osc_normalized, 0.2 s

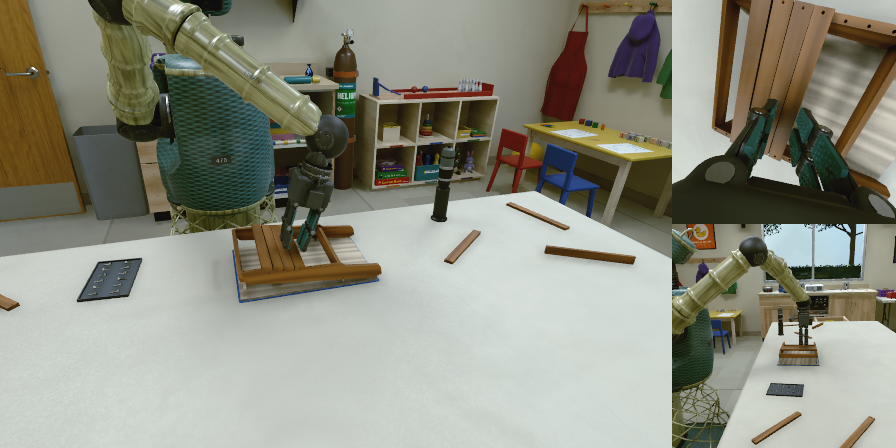R 689 118 90, -1 -31 -95, 3 95 -31, 28. Base. Camera 1460 -47 517, -85 29 -45, 31 95 2

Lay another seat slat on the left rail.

[-0.011, -0.144, 0.129, -0.005, -0.010, -0.081, 0.51, 0.000, 0.000, 0.000]
